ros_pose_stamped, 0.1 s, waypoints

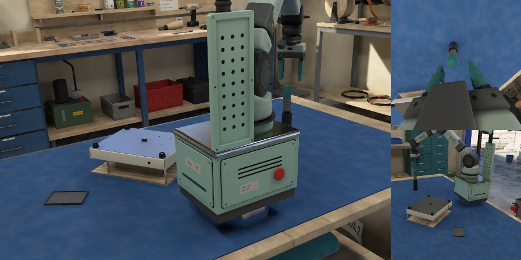R 332 -491 246, 0 0 -100, -82 -58 1, 60. Camera -847 588 608, 82 -46 -34, -50 -86 -5
pose: {position: {x: 0.3315, y: -0.4913, z: 0.2456}, orientation: {x: 0.888, y: -0.459, z: 0.000, w: 0.003}}
gripper: {position: 0.0597}

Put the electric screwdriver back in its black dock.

pose: {position: {x: 0.2802, y: -0.5205, z: 0.2593}, orientation: {x: 0.865, y: -0.503, z: 0.000, w: 0.002}}
